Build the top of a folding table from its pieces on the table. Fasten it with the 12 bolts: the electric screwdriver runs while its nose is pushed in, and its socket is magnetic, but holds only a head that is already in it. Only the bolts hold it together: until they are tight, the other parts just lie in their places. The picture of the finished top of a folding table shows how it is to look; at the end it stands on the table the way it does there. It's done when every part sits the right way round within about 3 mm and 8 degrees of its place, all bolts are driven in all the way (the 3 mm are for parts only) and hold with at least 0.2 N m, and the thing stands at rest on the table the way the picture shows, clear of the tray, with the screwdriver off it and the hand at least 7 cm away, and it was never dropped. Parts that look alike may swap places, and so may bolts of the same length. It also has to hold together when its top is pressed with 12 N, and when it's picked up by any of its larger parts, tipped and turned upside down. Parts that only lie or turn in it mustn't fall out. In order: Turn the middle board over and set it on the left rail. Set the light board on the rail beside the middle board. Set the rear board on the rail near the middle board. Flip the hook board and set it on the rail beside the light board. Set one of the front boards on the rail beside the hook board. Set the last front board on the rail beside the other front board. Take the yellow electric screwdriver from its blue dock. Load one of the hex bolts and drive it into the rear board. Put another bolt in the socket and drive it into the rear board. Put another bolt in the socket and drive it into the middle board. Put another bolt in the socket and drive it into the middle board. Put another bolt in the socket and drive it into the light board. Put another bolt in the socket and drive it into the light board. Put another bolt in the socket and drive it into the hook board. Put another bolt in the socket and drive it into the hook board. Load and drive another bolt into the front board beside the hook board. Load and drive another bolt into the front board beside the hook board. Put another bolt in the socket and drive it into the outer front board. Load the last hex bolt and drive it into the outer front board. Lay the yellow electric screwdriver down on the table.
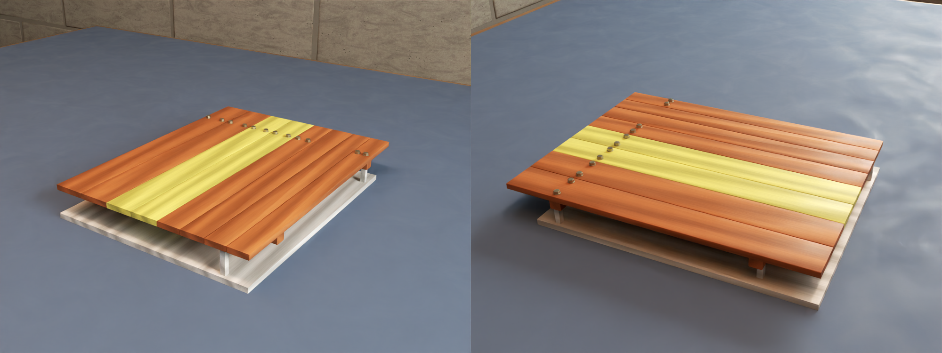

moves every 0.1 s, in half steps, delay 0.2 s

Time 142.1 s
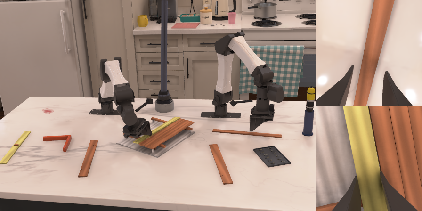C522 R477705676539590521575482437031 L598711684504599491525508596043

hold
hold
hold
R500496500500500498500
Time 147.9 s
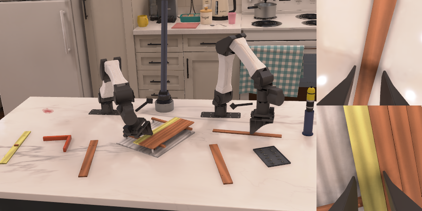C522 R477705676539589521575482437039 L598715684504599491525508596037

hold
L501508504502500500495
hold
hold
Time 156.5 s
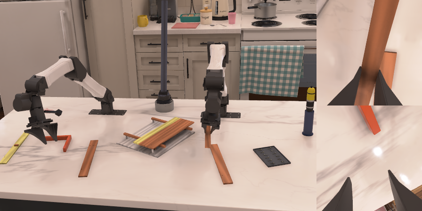C522 R371701658523589460591466477052 L540700659486599497599513492022

R400520527492492520500 L414500516502540502500
R398520530492492520500 L412498521503540503500
R399518536492492522500 L416500526503540503500
R402520539492492522500 L418506530502538502500
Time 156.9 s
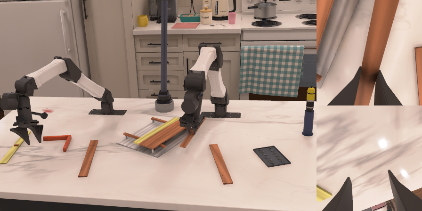C522 R351705663514588456596476484052 L522700661484599501593515465022

R405524543494490522500 L429518531502532502500
R411528543498490519500 L445528530502522502500
R432526535499494515500 L468526523504512499500
R454518526500496510500 L483522514
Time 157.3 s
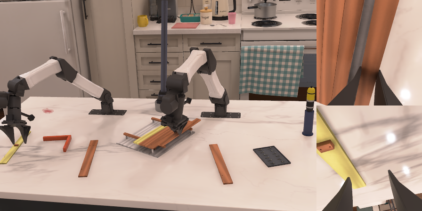C522 R332708671504587452599490491052 L507702666483598505582517445022

R475512516 L493514508502504500500
hold
R494506501 L498506502
hold
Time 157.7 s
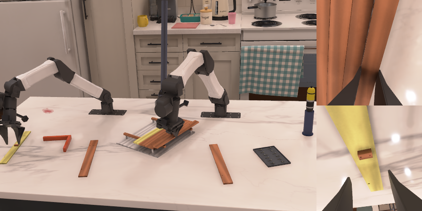C522 R325710675501587451600496494052 L504705668484598506580517442022

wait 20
L498508500502500502500
L498514500502498502500
L497516503504498501500
L498514502
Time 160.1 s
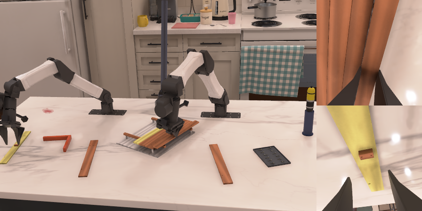C522 R324710675501587451600496494052 L505705668484598507580517443022

L498510500
hold
hold
hold
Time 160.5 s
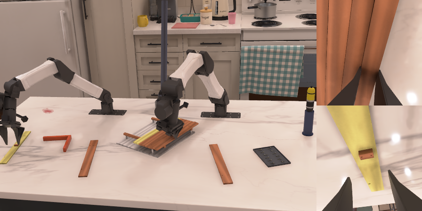C522 R324710675500587451600496494052 L504707668483598508580518443022

hold
L500506500
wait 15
L500506500502498502514
L500506500502498502507
hold
L498506500502500500500
hold
hold
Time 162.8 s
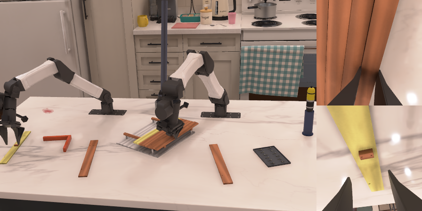C522 R324710675500587451600496494052 L504707668483598508580519443022

L500504498
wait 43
R498506502500500500503
R498510502
R500518500502500500491
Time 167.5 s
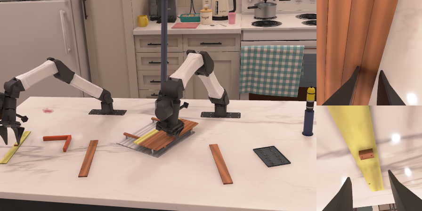C522 R324710675500587451600496493052 L504707668483598508580519444029

R502524498
R498530500500500498491
R500532500
R505524495500498498500
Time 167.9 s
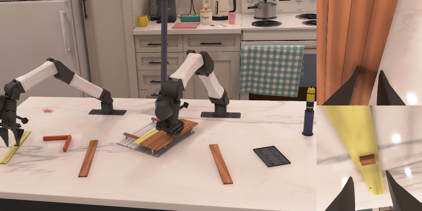C522 R324713675500587451600496493044 L504707668483598508580519444029

R502516500
hold
hold
hold
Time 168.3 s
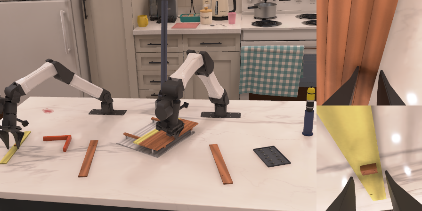C522 R324716674501587451600496494044 L504707668483598508580519444029

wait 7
R504510499502498498460
R504510499502498498460
R502510502500500498460
hold
hold
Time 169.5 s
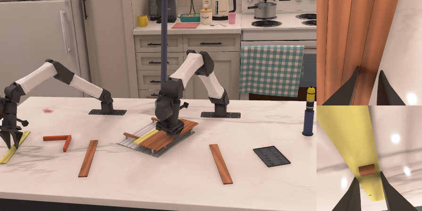C522 R324716674501587451600495494031 L504707668483598508580519444029

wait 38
R502506500 L498502500
R500498500 L498496500
R503484495500500500500 L497486497498498502505
R507462492496500501500 L491474496497496503500
R515444485492504500500 L482464492493492508503
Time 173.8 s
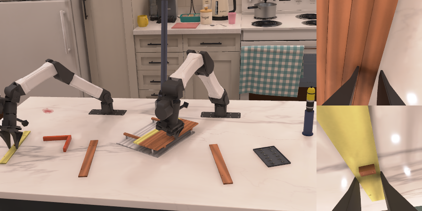C522 R324715674501587451600495494031 L504707668483598508580519443029

R533426464485510497500 L464458485489488517500
R550416444478516494500 L452456484487484523506
R562420436475518489500 L444454485487482525500
R568432436474518483500 L444454487487482527505
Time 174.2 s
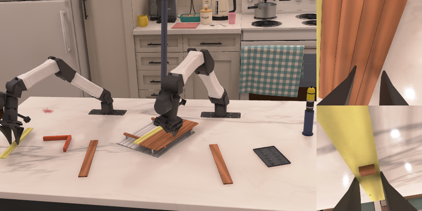C522 R328709672501585448599493491031 L501702667478598504582520447036

R575444441473518479500 L442454488490482529500
R581456450476518474500 L445452489490484531504
R585464455478516472500 L448450488492484530500
R585470459480514472500 L455452489496484529500
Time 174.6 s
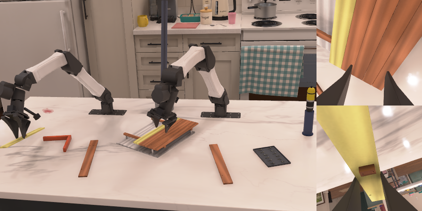C522 R343695658502574433595478479031 L489693663460591491584533456051

R588476463481514469500 L454456487498482531500
R591486464485512466500 L454462487498484531500
R593496466486510464500 L458466484500484531500
R596504469488510464500 L461472482504484530504
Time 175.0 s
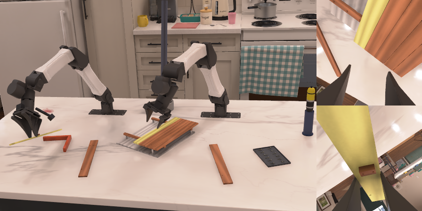C522 R359692651509564424586456473031 L480685660444581483580548465051

R599510473492508463500 L466478476506482529500
R601514474494508462500 L473484471508482529500
R601518474494506462500 L478492466510482529500
R602520478494506462500 L480498465510482529500
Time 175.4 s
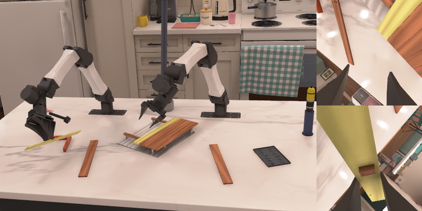C522 R378695645519557420570435471031 L473681656432570478573564476055

R600518481494504462500 L478510466512482528500
R601516485494502462500 L479520468516484527503
R601514485494500462500 L482526471518488527500
R604514488496500462500 L482526475518490527495
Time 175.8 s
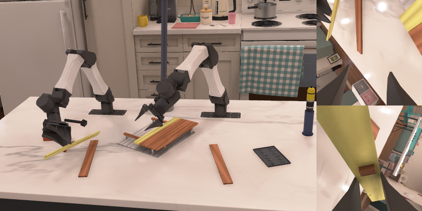C522 R395700642528550418552420469031 L469680650423558473563577487055

R605510492496498460500 L482522481516492529500
R605502496494494460500 L479518490514494530500
R606494498492492461500 L477514499513498530500
R604484500490490463500 L475512509513504530500
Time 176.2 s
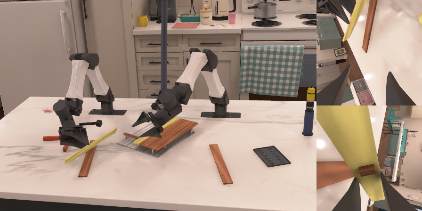C522 R418702639541536416527408473031 L465684644414543473545589502053

R599474504488488464500 L479508519513506532500
R591466507487488466500 L482508532511510530500
R581464517487486466500 L481506545508514527500
R566470523488486472500 L484504548507516521500
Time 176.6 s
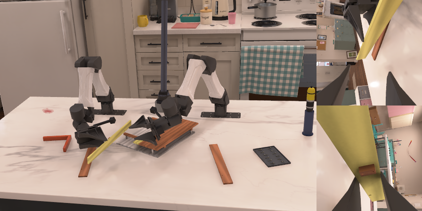C522 R437699639553519417504402480031 L460685647406526477525597508053

R545478519492490479500 L490502541505514515500
R525486513496494489500 L498504527
R512494508497496495500 L501506514501504504500
hold
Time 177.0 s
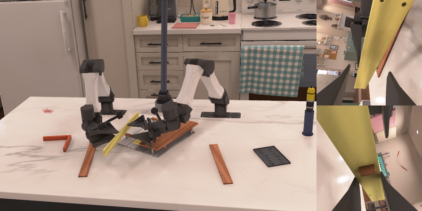C522 R448693643561504421489402487031 L457684654402513486512599509053

L499504504
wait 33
L499504504502502500503
L497504505
L493504506502500500491
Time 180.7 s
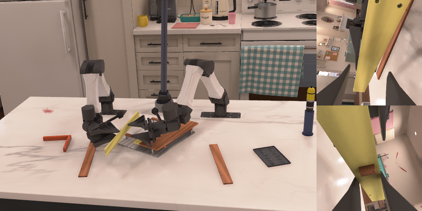C522 R449693643561502421488402487031 L457685655402512487511599509053

L488502509
L482504512500498502500
L480504512500496502500
L484502512
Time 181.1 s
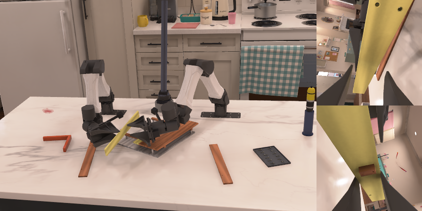C522 R449693643561503421488402487031 L456685656402512487511599510046

hold
L499504504502500500503
L498502502
L498502500500498500496
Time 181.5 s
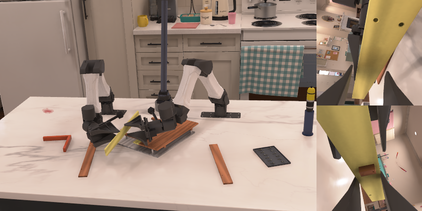C522 R449693643561503421488402487031 L453685658402511486510599510046

hold
hold
hold
hold
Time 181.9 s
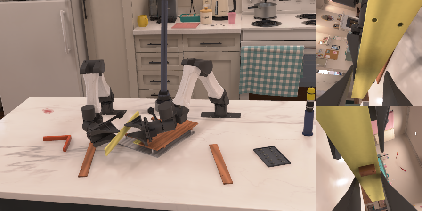C522 R449693643561503421488402487031 L453685658402512485510599510044

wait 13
L498498502500500502460
L498498502500500502460
L498500502500500500460
L498502502
hold
hold
hold
hold
hold
hold
R504498501500498498516
hold
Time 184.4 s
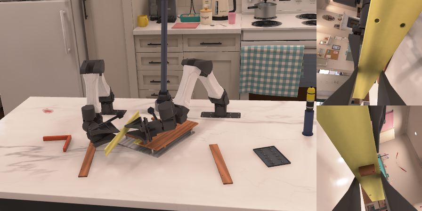C522 R449693643561503421488402487031 L453685658402511485510599510031

hold
R502498502
hold
hold
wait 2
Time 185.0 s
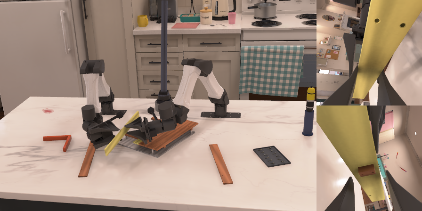C522 R449693643561502421488402487047 L453685658402511485510599510031

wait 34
R497500503 L500494498498498498500
R489500506500500500500 L498484492495494497500
R473502508 L499462488487490495500
R453500508498502502505 L506434478478482492500
R438488487494508511500 L507410484470480492500
R434478459492512522500 L511404485465480491500
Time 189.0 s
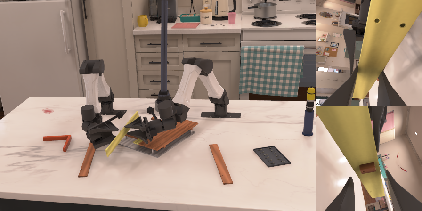C522 R447693644562503421488402487047 L454684656403514481513599508031

R430462439494514530500 L515406493465480489500
R424454432495516534500 L518414498467480489500
R421452437497518535500 L524422505468482486500
R422458449501518535504 L529432512470484484500
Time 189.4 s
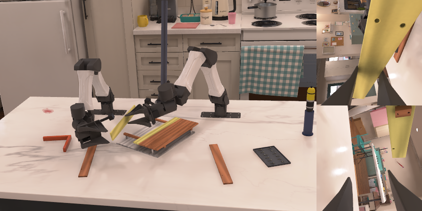C522 R434691637555508417499401490052 L456669653408516465521597491031

R424464461505516534500 L529446520471486480500
R426468469509514535500 L527458529474486475500
R432474478512510536500 L522478536478490472500
R438480489514506538500 L521498542483492467500
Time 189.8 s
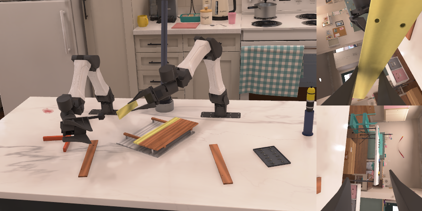C522 R419685627542521412521403487056 L461656655415519451534590475031

R449490499516502536500 L519518543489496466500
R459496507516498536500 L516532546490498463500
R470504513518494535500 L514542548492500463500
R479512515520492535500 L511548551496502464500
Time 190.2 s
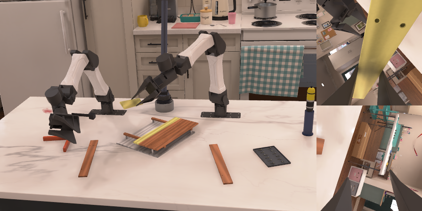C522 R407683624531539413543413476056 L465656663423531444555577468031

R483524516521490532500 L510552549498504464500
R492536518523486530500 L512554548498506464500
R502544520524482528500 L512554547498508464500
R508544521524482528500 L511556543498508464500
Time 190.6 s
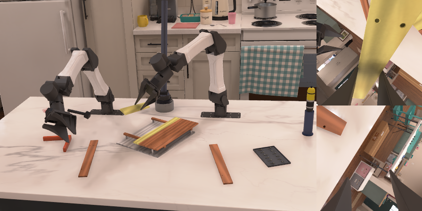C522 R403684626524556421563429469056 L467667672433549444573559466031

R510540520522480528500 L513560544498508464500
R512538520520478528500 L516556548498508462500
R514540519520476526500 L518552547496510462500
R517542521520476526500 L520552547496510464500
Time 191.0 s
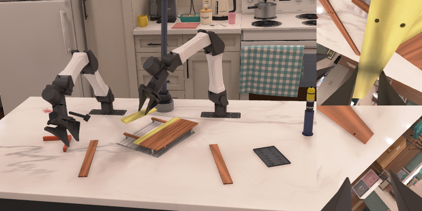C522 R404692631521572434579448468056 L470679681445565447584539462031

R519544521520476526500 L524550544494512464500
R523542520520476526500 L528548543493512465500
R523542520521474524500 L530546543492514463500
R523540520521474524500 L529544541491514465500
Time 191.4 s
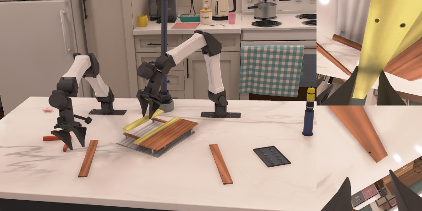C522 R406699634517582445590465476056 L473688690458575449588520456031

R521540520520474524500 L527542531492514471500
R517538521520476526500 L523540520493510477500
R512532518517482521500 L514532507495506485500
R511522512514486516500 L506522501
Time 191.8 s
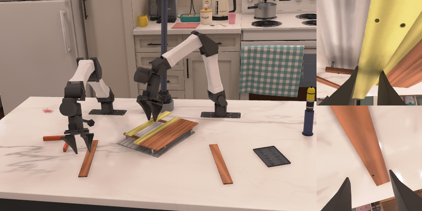C522 R411707639510592462598485490056 L479697699472581449584495447031

R508514509508492509500 L504512499
L500506500
hold
hold
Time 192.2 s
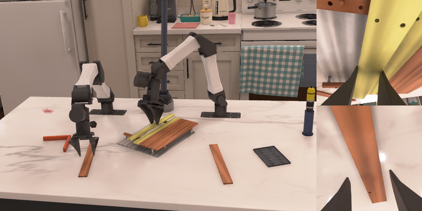C522 R413711642503596471600497499056 L481702700476582448583489445031

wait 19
L500504498
L499508496
L500510498
L499510496
L501508496
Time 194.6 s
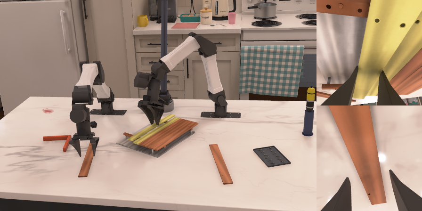C522 R413712642503596471600497499056 L481703700477582448583489445031

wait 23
L499500496500498500500
hold
L499498496
hold
hold
